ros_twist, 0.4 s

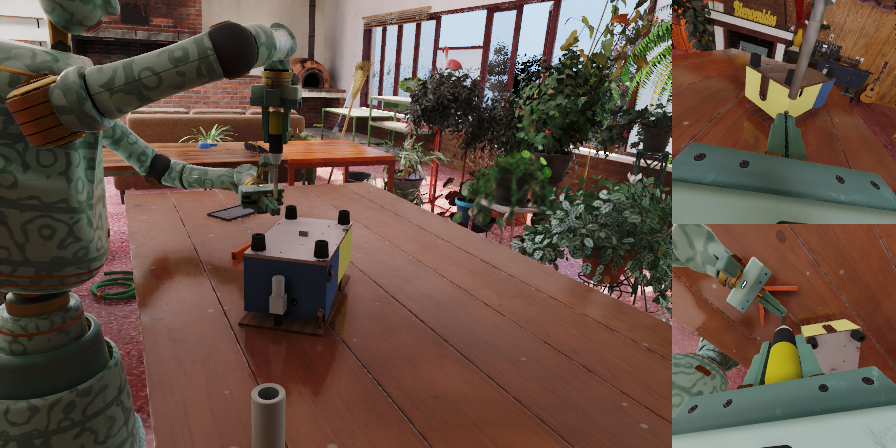R 536 -62 299, 0 1 -100, 85 -53 0, 33. L 537 -50 120, 8 -99 -15, -100 -8 0, 2. Base. Camera 182 -1217 459, 39 87 -29, 92 -40 4

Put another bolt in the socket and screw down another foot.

right_twist: {linear: {x: 0.005, y: -0.001, z: -0.037}, angular: {x: 0.00, y: 0.00, z: 0.00}}
right_gripper: {position: 0.022}
left_twist: {linear: {x: 0.000, y: 0.000, z: 0.000}, angular: {x: 0.00, y: 0.00, z: 0.00}}
left_gripper: {position: 0.000}
cmd_vel: {linear: {x: 0.000, y: 0.000}, angular: {z: 0.000}}
